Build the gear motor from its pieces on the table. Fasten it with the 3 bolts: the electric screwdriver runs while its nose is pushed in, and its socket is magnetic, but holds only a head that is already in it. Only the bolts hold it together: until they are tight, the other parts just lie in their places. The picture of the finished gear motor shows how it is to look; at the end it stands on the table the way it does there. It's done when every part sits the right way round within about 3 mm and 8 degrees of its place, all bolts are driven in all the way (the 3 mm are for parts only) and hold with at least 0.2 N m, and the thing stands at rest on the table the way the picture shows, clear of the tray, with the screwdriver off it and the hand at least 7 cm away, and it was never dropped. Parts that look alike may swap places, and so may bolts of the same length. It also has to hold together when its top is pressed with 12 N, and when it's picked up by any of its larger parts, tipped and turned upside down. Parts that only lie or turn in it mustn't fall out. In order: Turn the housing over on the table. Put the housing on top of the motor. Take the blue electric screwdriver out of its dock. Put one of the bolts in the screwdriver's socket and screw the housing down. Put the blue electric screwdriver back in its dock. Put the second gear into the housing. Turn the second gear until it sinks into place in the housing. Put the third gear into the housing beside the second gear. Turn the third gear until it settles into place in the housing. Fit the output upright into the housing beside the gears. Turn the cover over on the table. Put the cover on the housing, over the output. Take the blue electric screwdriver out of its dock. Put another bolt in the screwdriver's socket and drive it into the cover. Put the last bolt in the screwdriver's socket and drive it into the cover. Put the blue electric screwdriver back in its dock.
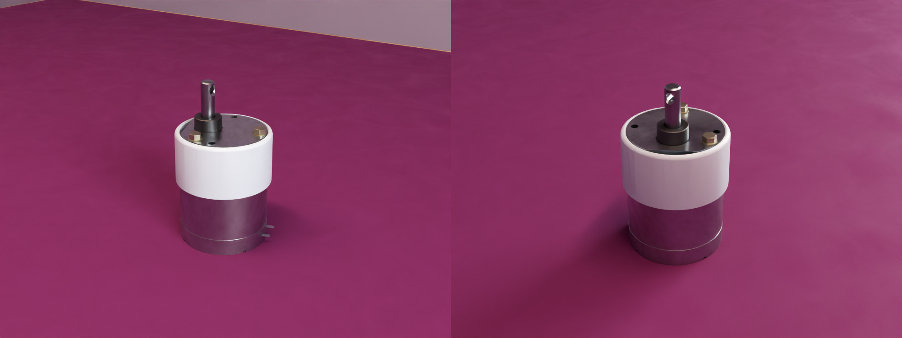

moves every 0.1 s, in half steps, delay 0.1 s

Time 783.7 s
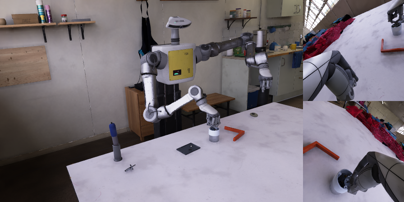C517 R581645568501600501570500428000t519545622i520556623m507548568r489547560e492637617 L681611632500600499504501600000t523452587i519449634m506453580r489457571e690534741

Rt500507497
Rt500506498i501494497
Rt500501499i501499499m500501503r500498504
Rt499495500i499505500m500499510r500499506
Rt499493500i499507500m500499507r500496508
Rr500498507
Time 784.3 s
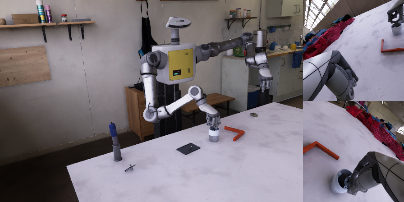C517 R581645568501600501570500428000t518543622i520559623m507547574r489545565e492637617 L681611632500600499504501600000t523452587i519449634m506453580r489457571e690534741

Rm500500502r500499505
Rm500500502
Rm500500502
R498496501m500500502r500500501
R498492501m500500502
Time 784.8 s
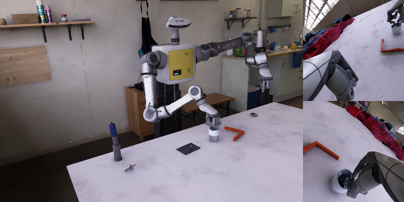C517 R581645568501600501570500428001t518538622i519564623m507547577r489543571e492637617 L681611632500600499504501600000t523452587i519449634m506453580r489457571e690534741

R496486498m500500502
R489480493m500500502
R486478488
R484480487
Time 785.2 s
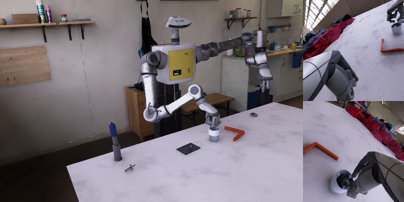C517 R580643568501600501570500428001t518538622i519564623m507547579r489543572e493636616 L681611632500600499504501600000t523452587i519449634m506453580r489457571e690534741

R486486488
R491492495
hold
hold
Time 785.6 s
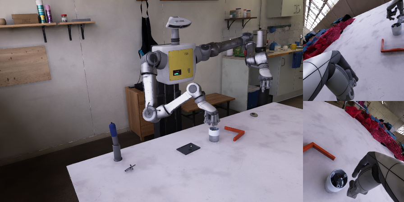C517 R578640566501600501570500428001t518538622i519564623m507547580r489543572e492635614 L681611632500600499504501600000t523452587i519449634m506453580r489457571e690534741

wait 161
Lt500500502i499497501
Lt498501517i498484504
Lt493517539i497469504
Lt488546544i498449500
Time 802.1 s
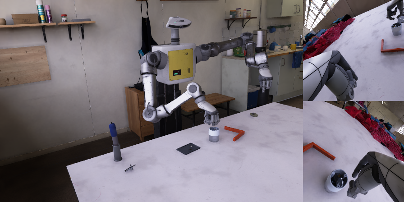C517 R578640566501600501570500428001t518538622i519564623m507547580r489543572e492635614 L681611632500600499504501600000t522452596i518440637m506453580r489457571e690534741

Lt489552530i500459498
Lt492540510i500473497
Lt497520499i500486497
Lt499508498i500489497
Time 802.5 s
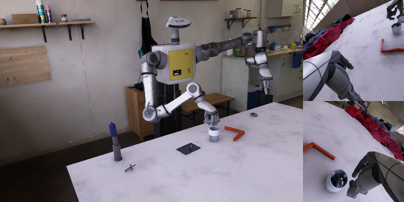C517 R578640566501600501570500428001t518538622i519564623m507547580r489543572e492635614 L681611632500600499504501600063t510505635i517398637m506453580r489457571e690534741

hold
hold
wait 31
R494498499499498498500 L494498499t500499500i499498499
R485498497497492497500 L487502493
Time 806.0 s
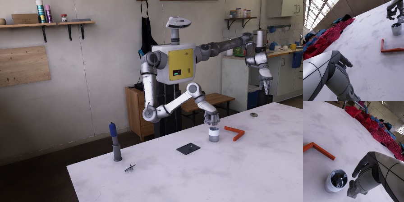C517 R578640566501600501570500428001t518538622i519564623m507547580r489543572e492635614 L681611632500600499504501600072t509510633i517391635m506453580r489457571e690534741

R472498491496482495500 L472506484t501496501i500501500
R453498484494468489500 L455510472t500493502i500503501
R436496475490456485500 L440514464500502500500t500484503i500511502m501500497r500500498
R421494469489446480500 L425518458t501472503i501523503r500500497
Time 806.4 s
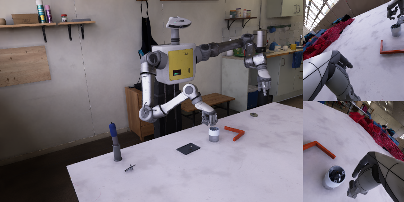C517 R573640564504600498578496438001t518538622i519564623m507547580r489543572e483634613 L676613629500600499504501600066t509506634i516395636m506453580r489457571e691537737

R416494465491442479500 L417520454500502500500t500473501i501524502m500500496r500500497
R421494466494446479500 L413520449499502498500t501468497i502531499m500500497r500500497
R436496472495456481500 L413520446499502498500t499485498i501515499m500500497r500500497
R458496480497468484500 L416522447500502500500t499508498i499491497m500501504r500500504e501558412
